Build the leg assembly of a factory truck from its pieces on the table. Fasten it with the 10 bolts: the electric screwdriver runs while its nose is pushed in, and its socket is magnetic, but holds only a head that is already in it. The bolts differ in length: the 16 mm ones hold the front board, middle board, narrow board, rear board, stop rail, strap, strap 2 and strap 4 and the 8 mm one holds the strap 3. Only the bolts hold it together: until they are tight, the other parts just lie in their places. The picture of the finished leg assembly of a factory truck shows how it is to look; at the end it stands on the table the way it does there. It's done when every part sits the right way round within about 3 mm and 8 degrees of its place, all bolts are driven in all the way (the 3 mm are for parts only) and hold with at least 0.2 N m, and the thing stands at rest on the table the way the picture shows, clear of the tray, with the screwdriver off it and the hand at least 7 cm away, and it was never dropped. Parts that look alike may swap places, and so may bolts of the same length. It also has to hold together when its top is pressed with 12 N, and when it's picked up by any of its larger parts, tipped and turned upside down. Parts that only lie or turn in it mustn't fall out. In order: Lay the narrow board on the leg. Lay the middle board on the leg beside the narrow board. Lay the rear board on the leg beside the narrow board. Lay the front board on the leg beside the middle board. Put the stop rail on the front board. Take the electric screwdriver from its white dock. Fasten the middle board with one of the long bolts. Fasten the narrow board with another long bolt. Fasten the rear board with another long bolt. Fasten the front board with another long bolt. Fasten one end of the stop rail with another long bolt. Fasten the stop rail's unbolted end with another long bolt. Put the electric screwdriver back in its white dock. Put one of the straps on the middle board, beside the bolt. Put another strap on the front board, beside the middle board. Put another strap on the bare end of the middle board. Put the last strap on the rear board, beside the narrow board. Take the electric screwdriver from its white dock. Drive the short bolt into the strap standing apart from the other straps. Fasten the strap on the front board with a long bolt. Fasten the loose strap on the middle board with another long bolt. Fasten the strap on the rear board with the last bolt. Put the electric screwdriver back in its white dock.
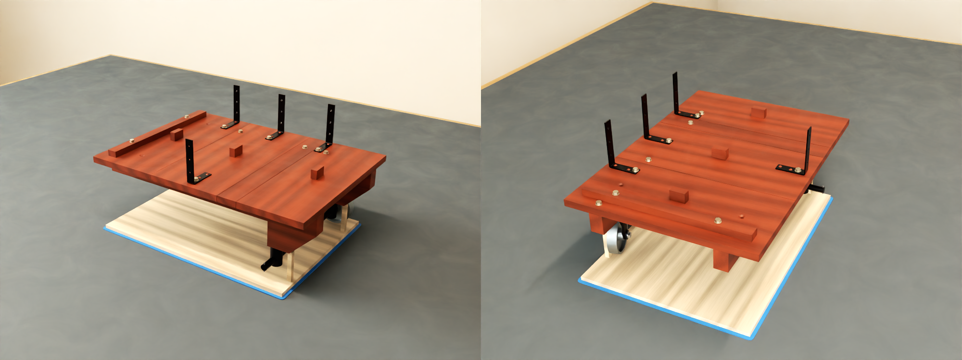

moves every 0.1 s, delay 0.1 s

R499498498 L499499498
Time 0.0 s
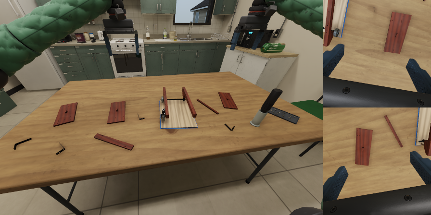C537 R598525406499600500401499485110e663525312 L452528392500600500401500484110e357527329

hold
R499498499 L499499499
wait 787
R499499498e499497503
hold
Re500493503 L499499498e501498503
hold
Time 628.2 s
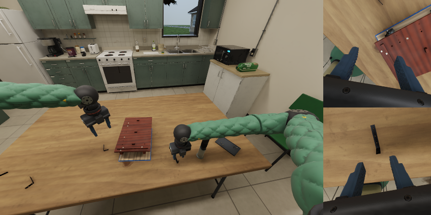C537 R521662341500600500597500524044e645585335 L412615352500600500566500575064e315526278

L449516497e482518467
L451520497
L456523498
L467528499
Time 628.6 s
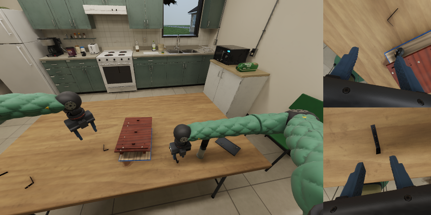C537 R521661341501600500597500524044e645584335 L391624351500600500566500576064e308534263

L480531500e496523498
L492526500
L499517499
L502507499
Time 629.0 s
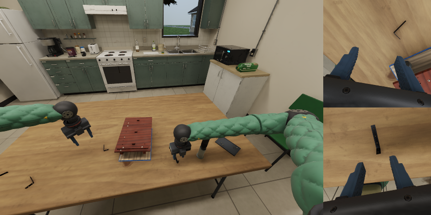C537 R521662341501600500597499524044e645585335 L386635352499600500565501576064e306541261

R501499499
hold
hold
hold
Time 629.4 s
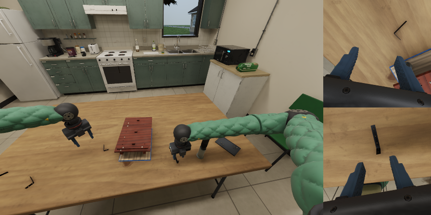C537 R521662341501600500597499524044e645585335 L386636352499600500565500576064e306541261

hold
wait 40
R501500499500500500496
R501504499
R501510499500500500491
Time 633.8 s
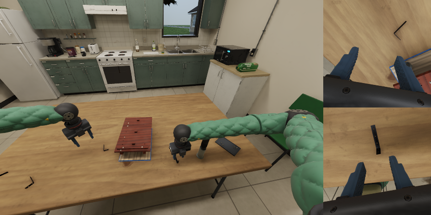C537 R521662341501600500597499524040e645585335 L386636352499600500565500576064e306541261

R502517500
R502522500500500501495
R502522500e497508500
R502519499
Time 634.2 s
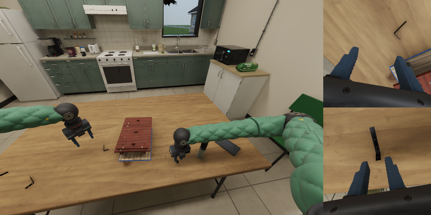C537 R521671341500600499597500524028e644589334 L386635352499600500565500576064e306541261

R501514500501500500500
R501510499
R501505499
R501501499500500500503
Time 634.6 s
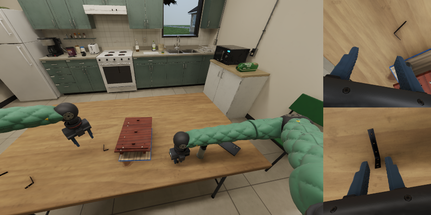C537 R521676341500600500597500524028e644590334 L386635352499600500565500576064e306541261

hold
hold
R501499500500500500469
hold
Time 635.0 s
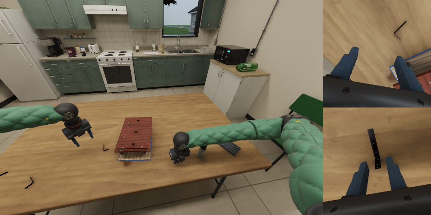C537 R521676341500600500597500524030e643591334 L386635352499600500565500576064e306541261

R501499499
hold
hold
hold
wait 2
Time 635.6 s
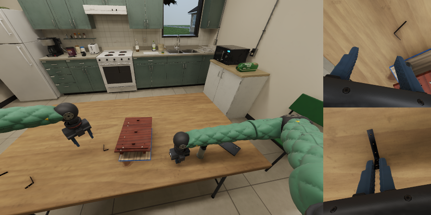C537 R521676341501600500597500524009e643591334 L386635352499600500565500576064e306541261

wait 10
R501493499 L505494501500501499500
R501487499 L511488503500503497503
R500479500500497502500 L520479507500505494500
R498474501499493504500 L528472511501507491494
R493466506498487507500e505481500 L534466514501508489500
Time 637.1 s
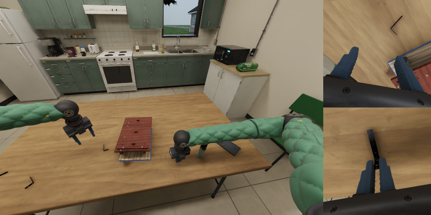C537 R521670341499600500596501527009e645587334 L391630354505600500569496572067e307540264

R488459511498482510500 L537462515501509488488
R483455516498479513500 L539460516502510487500
R481457518499478514500 L538463516502510487497
R478456521500477515500e500483506 L539462516503509487500
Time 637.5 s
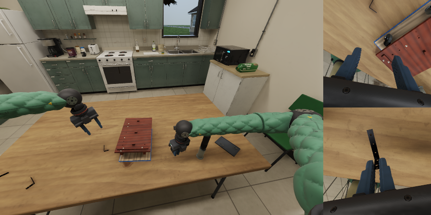C537 R516655346485599495585516551009e648580333 L406616360522597500577483562052e310537270

R477455523501477515500 L540462516503509487497e511494523
R477456522502478515500 L540463516503509487500
R476455523503478516500 L542459517504509486497
R477459522504479516500 L541464515504509487500
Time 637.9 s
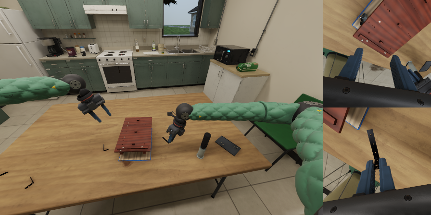C537 R506636356467594489559530575009e647573336 L423600367540592499579466550046e314534278

R477458523505479516500 L541464515505508487497e513500526
R477458524506479516500 L543465515505508487500
R477458524507480517500 L544468514506508486496
R477458523508481517500 L547475513506508486500
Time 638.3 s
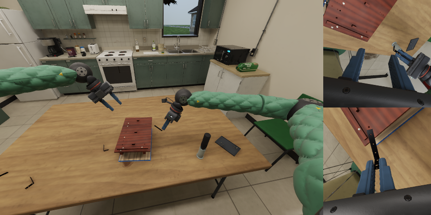C537 R496619366451585483526533591009e643573339 L440585374556583499577449538039e319534287

R477458522509482517500 L549482512506508487500e519511533
R478462521509484516500 L545495508506506489500
R480467518508486515500e484507512 L539508504505504491500
R486475512506490511500 L526513500503502495500
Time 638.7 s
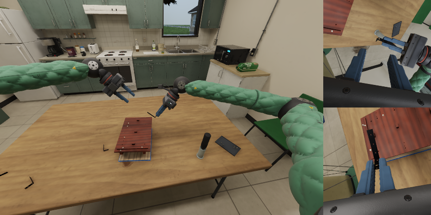C537 R487603376437574479495524597009e638574343 L458580378569572499570433525039e325538297

R491483507504494507500 L516511498501501498500
R495491503502497504500 L507505497
hold
hold
